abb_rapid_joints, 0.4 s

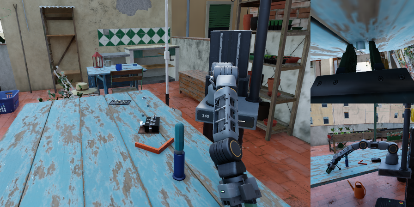R joints -12 76 47 44 30 -67, 748 208 782, 45 45 -77, -71 71 0, 28. Torso joints 472. Base. Camera 1260 194 1277, -85 -42 -32, -44 90 -3
MoveAbsJ [-11.5,75.8,46.7,44.2,30.1,-67.1], vmax, fine, tool0;
g_MoveTo 28.0;
Set_torso [472.3];
Set_base [0.0,0.0,0.0];

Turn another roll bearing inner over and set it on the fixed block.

g_MoveTo 9.1;
Set_base [0.2,0.0,0.0];
